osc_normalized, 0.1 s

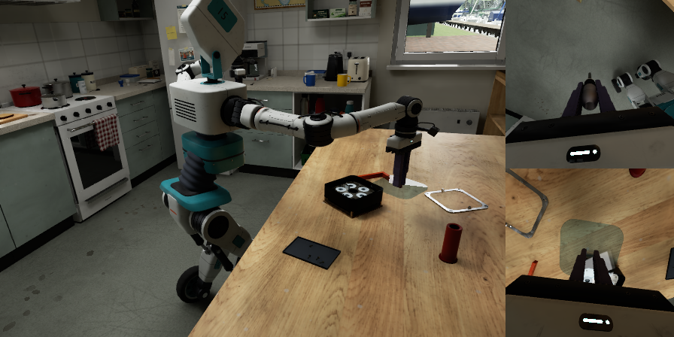R 362 -675 128, 0 0 -100, -100 4 0, 17. L 452 354 263, 0 0 -100, -34 -94 0, 29. Base. Camera -668 -1220 650, 55 74 -39, 79 -62 -5

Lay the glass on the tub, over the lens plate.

[0.096, 0.059, 0.000, -0.002, -0.002, 0.043, 1.00, -0.053, 0.065, -0.002, -0.006, 0.004, 0.037, 1.00, 0.000, 0.000, 0.000]
